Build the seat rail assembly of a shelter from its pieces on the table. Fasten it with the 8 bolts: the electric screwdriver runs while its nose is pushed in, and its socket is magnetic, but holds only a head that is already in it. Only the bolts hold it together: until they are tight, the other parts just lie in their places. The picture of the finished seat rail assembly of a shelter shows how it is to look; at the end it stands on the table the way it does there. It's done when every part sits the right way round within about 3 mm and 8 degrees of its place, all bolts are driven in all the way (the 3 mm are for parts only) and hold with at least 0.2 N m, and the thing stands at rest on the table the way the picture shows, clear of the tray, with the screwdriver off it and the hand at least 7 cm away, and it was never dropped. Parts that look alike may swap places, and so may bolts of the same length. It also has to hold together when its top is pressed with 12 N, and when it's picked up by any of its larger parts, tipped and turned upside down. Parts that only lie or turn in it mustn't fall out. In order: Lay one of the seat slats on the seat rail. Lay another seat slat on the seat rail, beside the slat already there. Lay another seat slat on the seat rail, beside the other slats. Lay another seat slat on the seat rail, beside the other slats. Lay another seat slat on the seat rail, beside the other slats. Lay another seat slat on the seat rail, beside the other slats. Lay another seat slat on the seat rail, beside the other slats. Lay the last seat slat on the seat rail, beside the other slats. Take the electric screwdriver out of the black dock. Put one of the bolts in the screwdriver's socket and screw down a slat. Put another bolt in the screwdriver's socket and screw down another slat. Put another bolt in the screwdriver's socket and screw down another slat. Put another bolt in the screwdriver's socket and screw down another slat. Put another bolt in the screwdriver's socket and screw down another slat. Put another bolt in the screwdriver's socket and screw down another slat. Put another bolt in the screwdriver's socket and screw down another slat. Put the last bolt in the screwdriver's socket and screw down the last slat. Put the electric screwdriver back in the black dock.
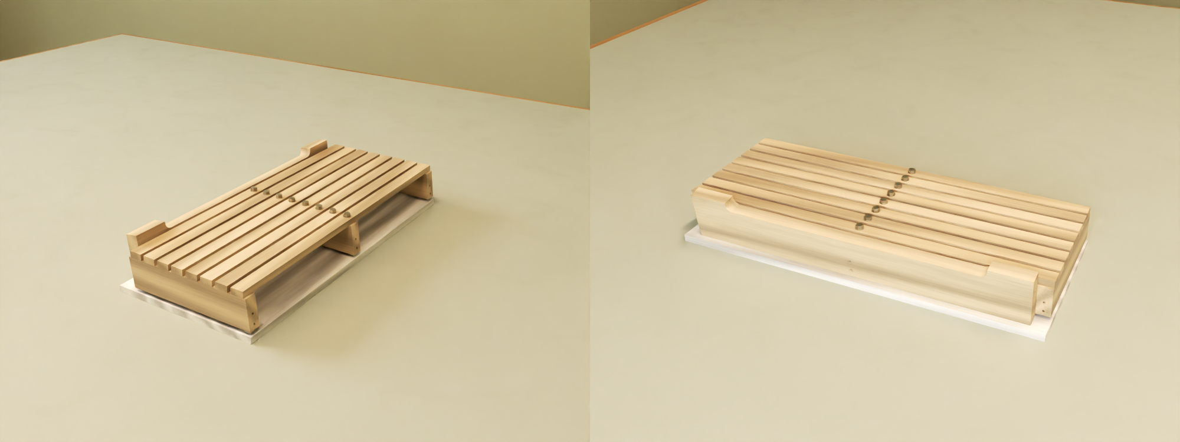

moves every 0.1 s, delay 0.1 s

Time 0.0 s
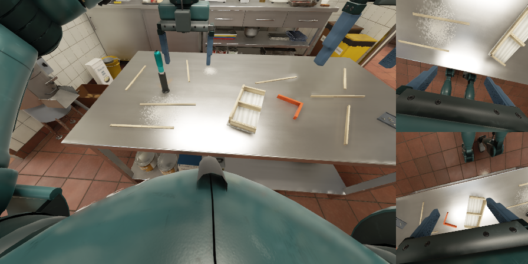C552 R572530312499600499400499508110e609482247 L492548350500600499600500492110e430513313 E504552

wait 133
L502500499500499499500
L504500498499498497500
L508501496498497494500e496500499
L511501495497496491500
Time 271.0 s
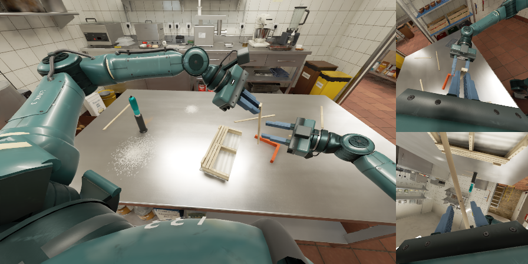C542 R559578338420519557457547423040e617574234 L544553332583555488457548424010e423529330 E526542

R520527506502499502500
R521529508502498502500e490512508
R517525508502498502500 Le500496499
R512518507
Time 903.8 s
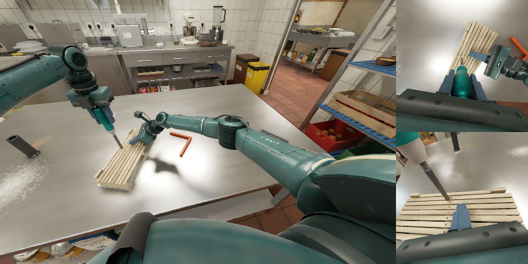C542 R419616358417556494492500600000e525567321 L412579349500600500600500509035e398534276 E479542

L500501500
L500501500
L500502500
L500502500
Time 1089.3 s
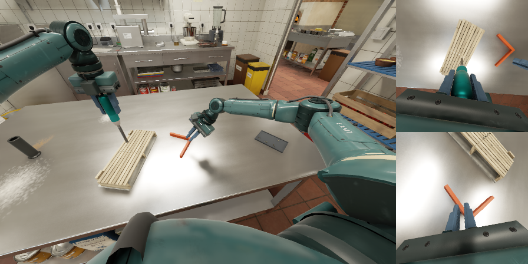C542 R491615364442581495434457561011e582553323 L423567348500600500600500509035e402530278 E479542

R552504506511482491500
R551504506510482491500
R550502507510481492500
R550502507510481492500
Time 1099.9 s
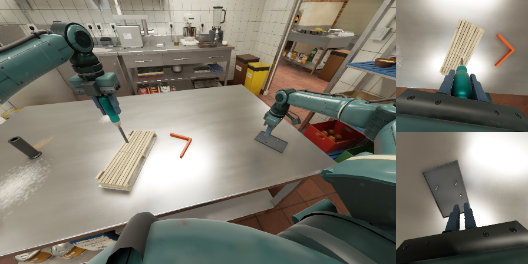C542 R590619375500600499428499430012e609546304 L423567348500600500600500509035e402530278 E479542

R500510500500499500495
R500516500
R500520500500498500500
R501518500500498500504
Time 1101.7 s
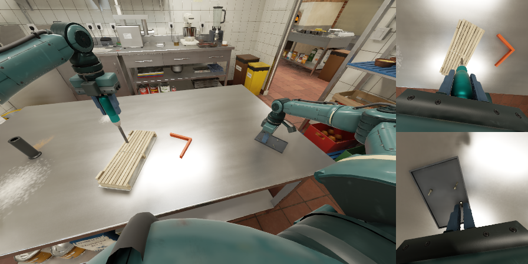C542 R590630374500600499430499428008e607549306 L423567348500600500600500509035e402530278 E479542

R500503500
hold
R499502500
R499503500
R500500500
hold
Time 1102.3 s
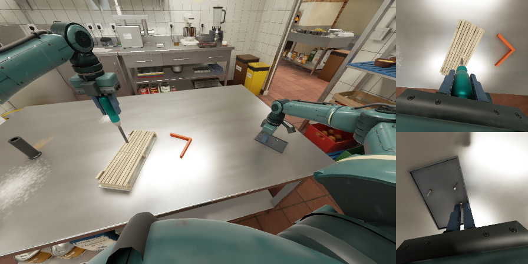C542 R590631375500600499430500429008e607549306 L423567348500600500600500509035e402530278 E479542

hold
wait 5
R500500500500500500492
hold
hold
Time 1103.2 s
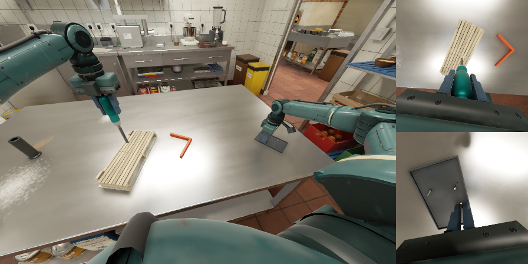C542 R590631375500600499430499429003e607549306 L423567348500600500600500509035e402530278 E479542

hold
hold
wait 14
R500497500 L504499500
R500493500 L509499501
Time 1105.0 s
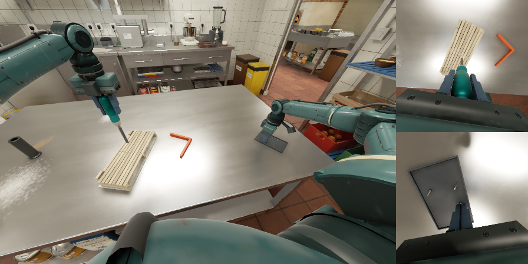C542 R590631375500600499430499428002e607549306 L423567348500600500600500509035e402530278 E479542

R499486500500501500500 L518499501
R496480499500502501500 L527499502
R488477498499506504500 L536499502
R479480495498511507500 L540498503
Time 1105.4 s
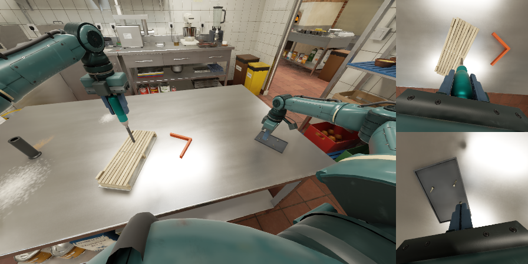C542 R589624374499600499428499430002e608548305 L432567349500600500600500509035e405530280 E479542

R466487494497516510500 L539499503
R456493492496521513500 L533499503
R449497490494524515500 L524499502
R447497490493526515500 L515498500
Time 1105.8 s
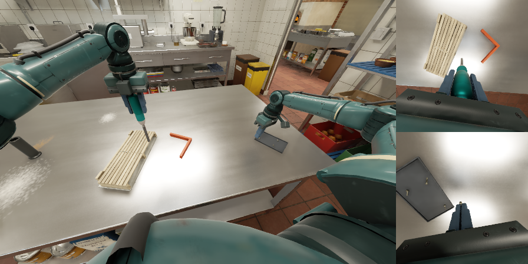C542 R573619371483598497414483451002e609547304 L447567350500600500600500509035e414530284 E479542

R447497489492525515500e498501503 L508498499
R447496489490525516500 Le501497500
R448496490488524516500
R448497490487524515500
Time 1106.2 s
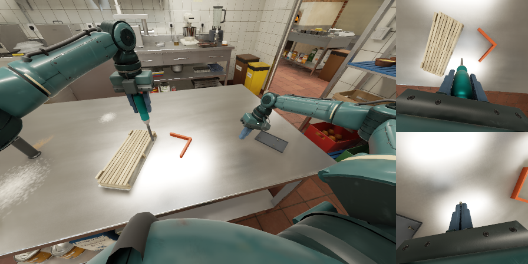C542 R551618367460591495409459489002e608547305 L450567350500600500600500509035e416530285 E479542

R448498491486523515500
R448497491485522515500
R449496491484521515500
R450496490482520515500
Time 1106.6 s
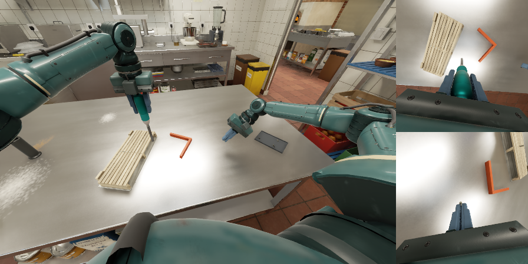C542 R529617363439579493423443528002e605550308 L450567350500600500600500509035e416529285 E479542

R450496490481519515500
R449495490480518514500
R448495491479517514500
R449495492478515514500e481515510
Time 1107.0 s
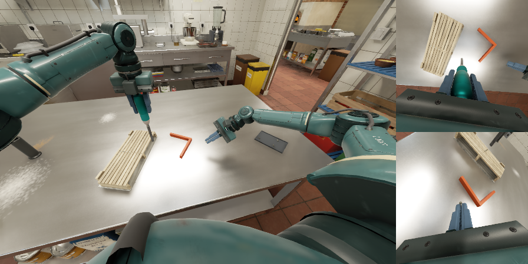C542 R507615359422562492448443563002e600556311 L450567350500600500600500509035e416529285 E479542

R449496493477514514500
R449495493476513514500
R449494491476512514500e476534502
R450494490475511514500e475541497
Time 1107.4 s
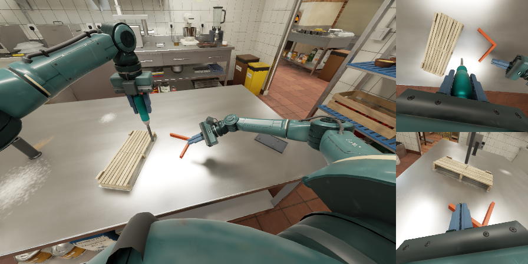C542 R485613356410542491473462588002e590564315 L450567350500600500600500509035e416530285 E479542

R452495490476509513500e472541494 L500499500
R453494492478507512500e468539492
R459494493482505510500e469533492
R466496494487503507500
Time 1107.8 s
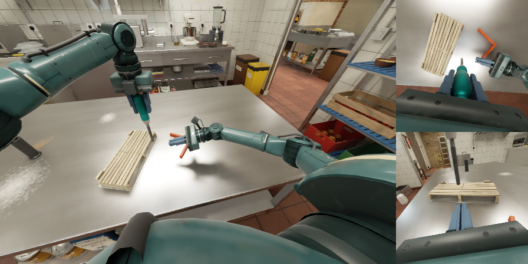C542 R465611352403521491489491599002e578580314 L450567350500600500600500509035e416529285 E479542

R475497496493502504500
R482497497
R488498498
R493499499500500500500
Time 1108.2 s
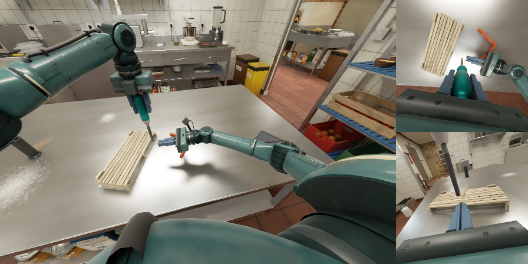C542 R455609350402515492491500600002e569586313 L450567350500600500600500509035e416529285 E479542

R497500499
hold
hold
R500500500
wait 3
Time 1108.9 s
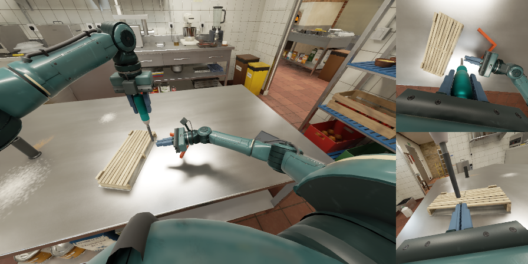C542 R453609350402515492491500600002e568586313 L450567350500600500600500509035e416529285 E479542

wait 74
R498499499
R495499499
R494498498
R495498498
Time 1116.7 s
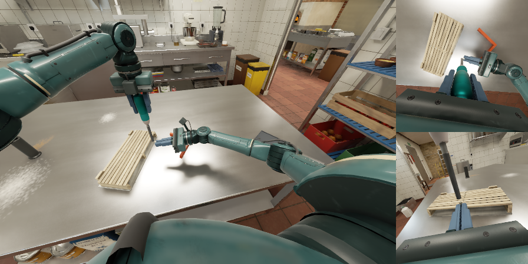C542 R452609350402515492491500600002e567586313 L450567350500600500600500509035e416529285 E479542

R496498498
R497498499
R498498499
R499498500
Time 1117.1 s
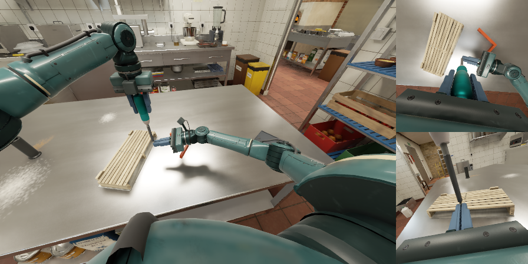C542 R450608349402515492491500600002e566586314 L450567350500600500600500509035e416529285 E479542

R499499499
R500499498
hold
R502500499
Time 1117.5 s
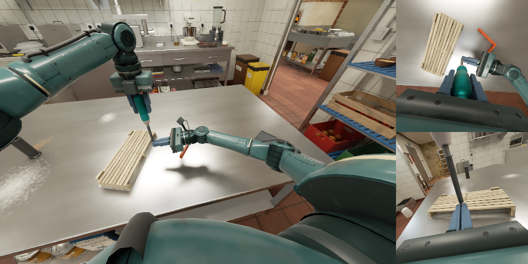C542 R450608349402515492492500600002e566586314 L450567350500600500600500509035e416529285 E479542

R502500500
R502500501
hold
R500500502
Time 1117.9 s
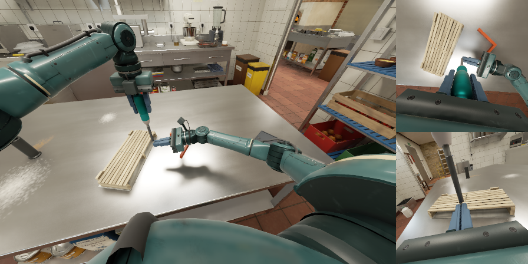C542 R451608349402515492491500600002e567586314 L450567350500600500600500509035e416529285 E479542

R499499502
R498499501
R498499500
R498499499
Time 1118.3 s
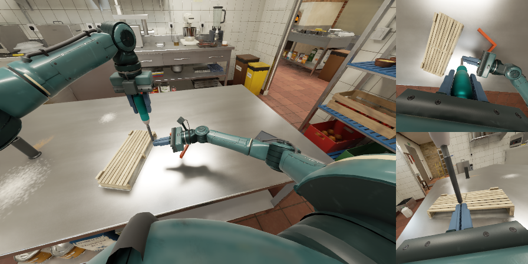C542 R450608349402515492491500600002e566586314 L450567350500600500600500509035e416529285 E479542

R499499498
L500499500500501500500
R501500498 L501499500500505500500
R502500498 L500499500501512500500
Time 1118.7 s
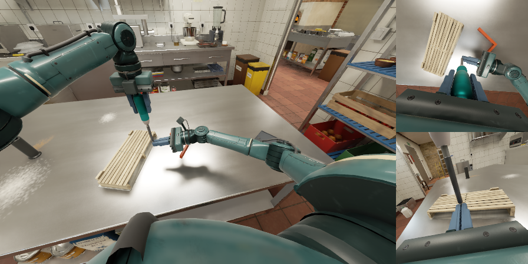C542 R450608349402515492492500600002e566586314 L450567350500600499600500507035e416529285 E479542

R502500499 L500499501501522500500
R501499501 L499499501501532500500
R500500502 L500499500500537500500
L500499500500534501500e500497500
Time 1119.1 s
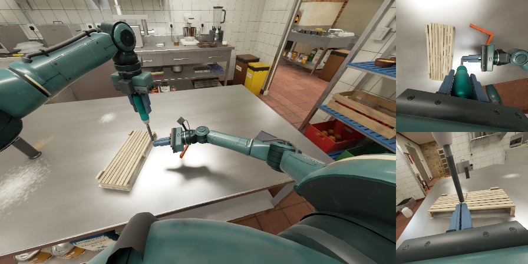C542 R451608349402515492491500600002e567586314 L450567350500600500596500471035e416530285 E479542

L500499500500511501500
R499499501 L500499499500485500500
R499500500 L501500499500468499500
R499499500 L500500500500463499500
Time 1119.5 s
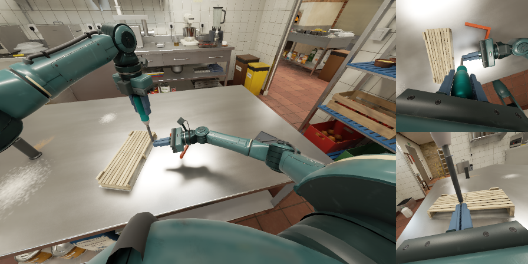C542 R450608349402515492491500600002e566586314 L450568350499600500592501461035e416530285 E479542

R500499499 L501499500500462500500e501498500
L500499500500463500500
R501499499 L500499500500463499500
R501499499 L499500499500462499500
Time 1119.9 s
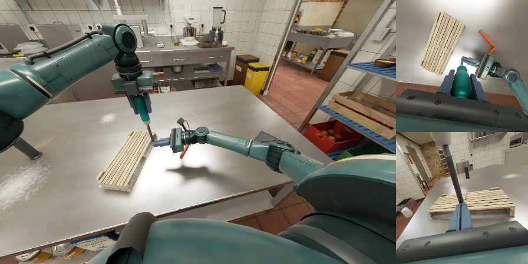C542 R450609349402515492491500600002e566586314 L450568350500600500598500521035e416530285 E479542

R501499500 L500500499500463500500
R501499501 L500500500500468500500e500498499
R501499501 L501500500500490500500
R500498501 L500500500500513500500
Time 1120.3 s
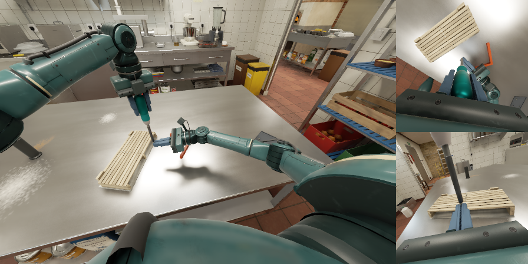C542 R451608349402516492491500600002e567586314 L450567350501600500577499564035e416530285 E479542

R499498501 L500500500500528500500
L500500500500532500500
R499498499 L500500500500531501500
L500500500500528501500
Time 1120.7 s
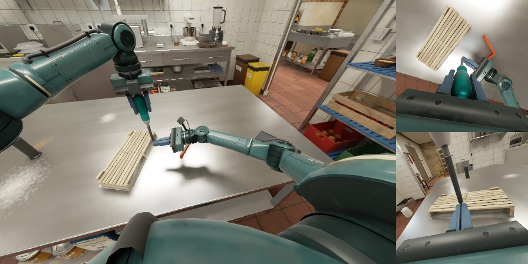C542 R450608349402516492491500600002e566586314 L450567350501600500595499530035e416530285 E479542

L500501500500518500500
R500499500 L499501500500507500500
hold
hold
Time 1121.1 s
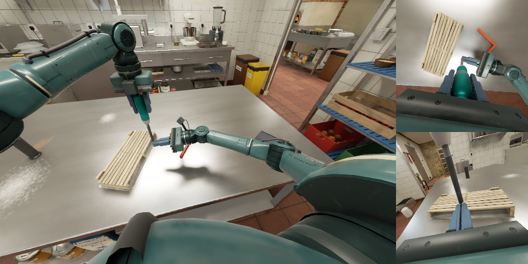C542 R450608349402516492492500600002e567586314 L450567350501600500600499509035e416530285 E479542

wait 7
R500499500
R500501500
R501503500
R501505500
R503505500
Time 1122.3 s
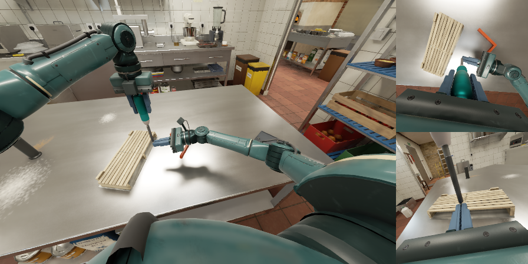C542 R450608349402515492492500600002e566586314 L450568350500600500600500509035e416530285 E479542

R506504500
R508503500 L501498500
R507502500
R506501500
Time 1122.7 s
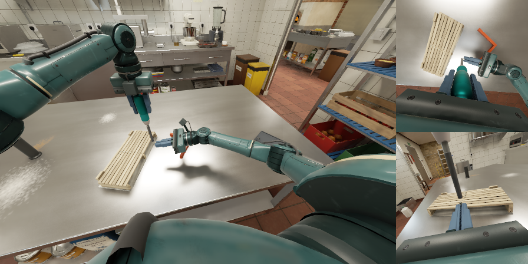C542 R453610349402515492492500600002e567587313 L450567350500600500600500509035e416530285 E479542

hold
hold
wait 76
R499500500
R496499500
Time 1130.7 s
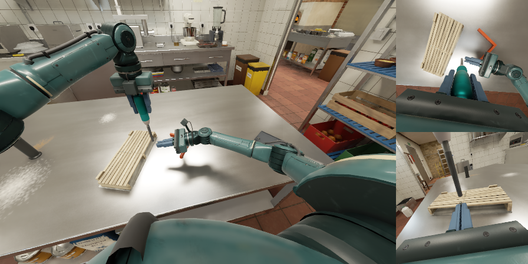C542 R454610349402515492491500600002e568587312 L450567350500600500600500509035e416530285 E479542

R493499500
R493498500
R494497500
R496497499
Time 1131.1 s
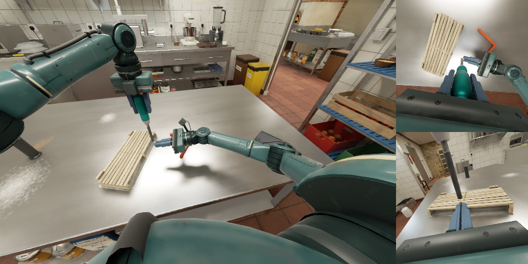C542 R452610349402515492492500600002e567587313 L450567350500600500600500509035e416530285 E479542

R497498499
R498498500
R499498500
hold
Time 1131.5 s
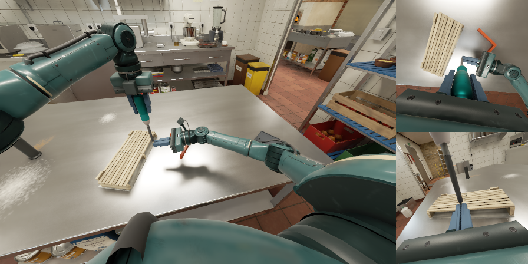C542 R450609349402515492491500600002e566587314 L450567350500600500600500509035e416530285 E479542

R500499499
R501499499
hold
R502499501
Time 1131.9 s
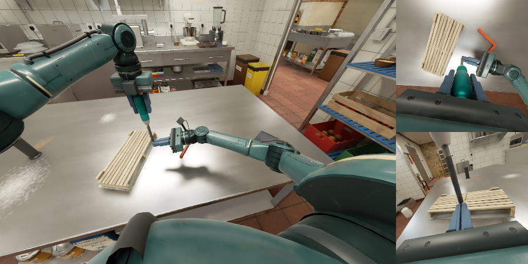C542 R450608349402515492491500600002e566586314 L450567350500600500600500509035e416530285 E479542

hold
R501499502
R499499502
hold
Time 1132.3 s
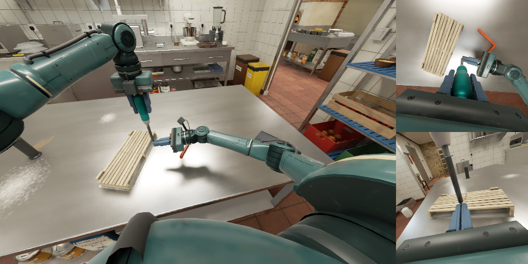C542 R451608349402515492492500600002e566586314 L450567350500600500600500509035e416530285 E479542

R498499500
R498499499
R498499499
R499499498
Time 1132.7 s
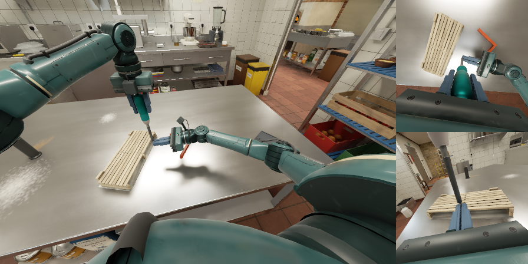C542 R450608350402516492492500600002e566586314 L450567350500600500600500509035e416530285 E479542

R500498498 L500500500500502500500
R501499498 L500500500500508500500
R501499499 L500500500500516500500e499497499
R502499500 L500500500501526500500
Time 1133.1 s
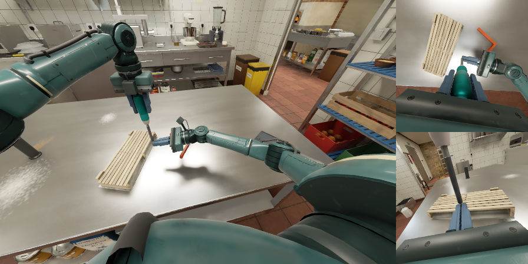C542 R450608349402516492492500600002e566586314 L450567350500600499600500504035e417530285 E479542

L500500500501534500500
R500501501 L500500500500538501500
L499499500500527501500
R500500502 L499499500500500501500
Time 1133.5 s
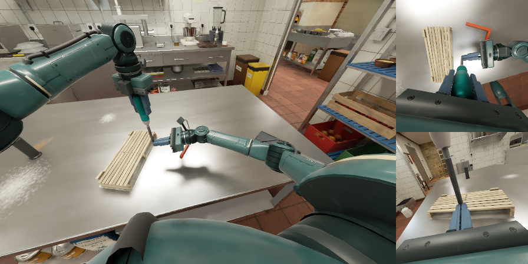C542 R450608349402515492491500600001e566586314 L450568350500600500591500459035e416530285 E479542

R500500501 L499499499500476500500
R500500500 L500499499500465500500e500497499
R500499499 L500499499499463500500
L501499500499463500500
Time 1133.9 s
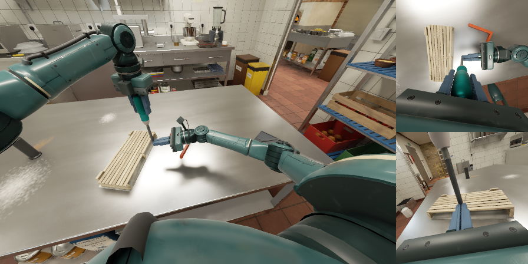C542 R450607350402515491491500600001e566586314 L450567350500600501598500479035e416530284 E479542

R501499500 L501499500500462500500
L501500500500462500500
R501500499 L500500500500463499500
R501500500 L500499500500465499500e498498499
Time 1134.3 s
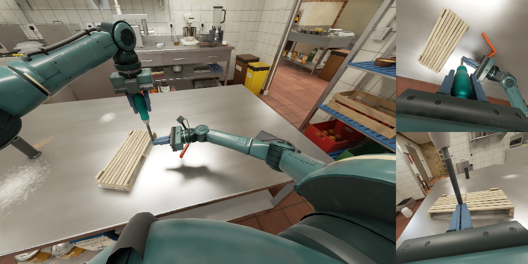C542 R450607349402515492491500600001e566586314 L450566350500600500594500534035e417529285 E479542

L500499500501475500500
R500499501 L501499500500499500500
R500500500 L500500500500520500500
L500499500500530500500
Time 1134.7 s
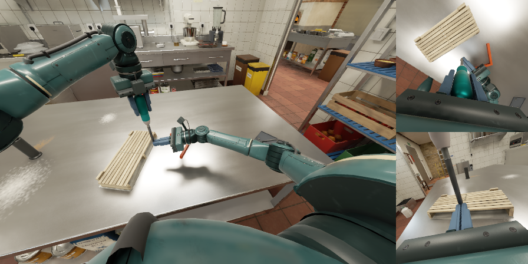C542 R450608350402515492491500600002e566586314 L450568350501600500579499561035e416530285 E479542

R499499499 L500499499500532500500
L500499500500531500500
L500499500500525500500
L500500500500513500500
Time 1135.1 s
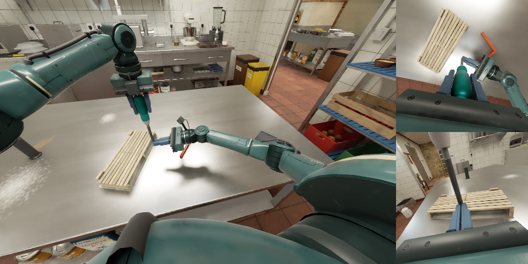C542 R450608349402515492492500600002e566586314 L450567350500600500598500520035e416530285 E479542

L500500500500504500500
hold
hold
hold
